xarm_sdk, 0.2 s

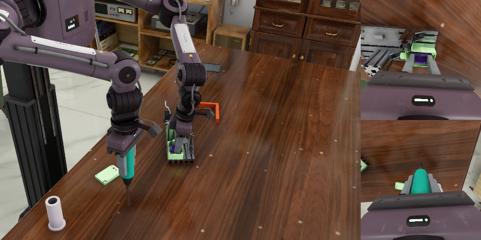R 457 -302 210, 0 0 -100, -2 -100 0, 36. L 481 28 58, -14 -7 -99, 42 -91 0, 33. Base. Camera 842 -1000 873, -27 79 -54, 94 35 4
right.set_servo_cartesian([457.4, -301.7, 210.1, 179.9, -0.2, -0.9])
right.set_gripper_position(279)
left.set_servo_cartesian([481.0, 28.3, 57.6, 179.9, 8.9, 24.5])
left.set_gripper_position(257)
base.move(0.0, 0.0, 0.0)

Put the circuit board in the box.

right.set_servo_cartesian([457.2, -301.5, 211.4, 179.9, -0.2, -0.9])
right.set_gripper_position(203)
left.set_servo_cartesian([481.6, 28.7, 54.8, 179.8, 8.9, 24.5])
left.set_gripper_position(0)
